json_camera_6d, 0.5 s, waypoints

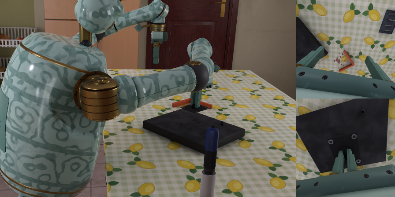R 181 20 1562, -4 95 31, 69 25 -68, 9. L 34 -180 1803, -4 95 31, 1 -31 95, 110. Base. Camera 617, 4 -95 -31
{"right": {"position": [0.181, 0.020, 1.562], "rotation": [0.720, -0.182, 0.669, 0.692, 0.250, -0.677], "gripper": 0.009}, "left": {"position": [0.034, -0.180, 1.803], "rotation": [-0.999, -0.041, -0.005, 0.008, -0.308, 0.951], "gripper": 0.110}, "base": [0.000, 0.000, 0.000]}

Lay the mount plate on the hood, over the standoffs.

{"right": {"position": [0.181, 0.027, 1.564], "rotation": [0.721, -0.184, 0.668, 0.692, 0.250, -0.677], "gripper": 0.000}, "left": {"position": [0.034, -0.180, 1.803], "rotation": [-0.999, -0.044, -0.014, 0.000, -0.303, 0.953], "gripper": 0.110}, "base": [0.000, 0.000, 0.000]}
